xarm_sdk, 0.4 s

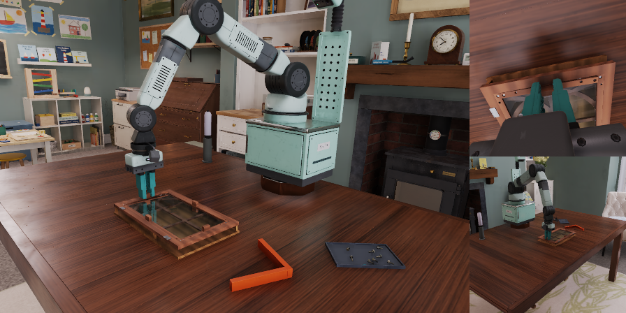R 477 -163 47, -3 0 -100, -100 2 3, 17. Camera 949 649 395, -70 -67 -25, -70 71 3
arm.set_servo_cartesian([477.3, -163.0, 46.7, 178.1, 0.2, -91.1])
arm.set_gripper_position(150)

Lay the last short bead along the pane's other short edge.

arm.set_servo_cartesian([476.7, -164.4, 43.8, 179.7, 0.1, -91.2])
arm.set_gripper_position(0)
